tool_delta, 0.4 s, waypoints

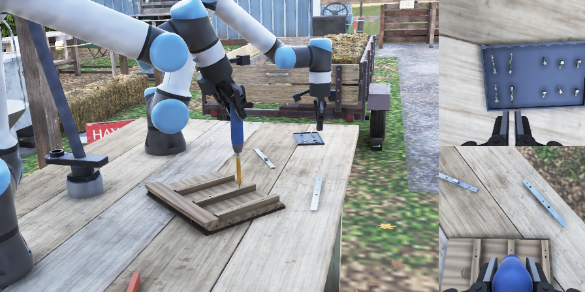R 28 279 1200, 36 90 24, 57 -1 -82, 32. L 338 454 1685, 0 100 0, 8 0 100, 6. Camera 524, -1 30 96, 100 5 0

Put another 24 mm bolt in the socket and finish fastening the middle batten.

R497500506500500500490 L500500500500500500502
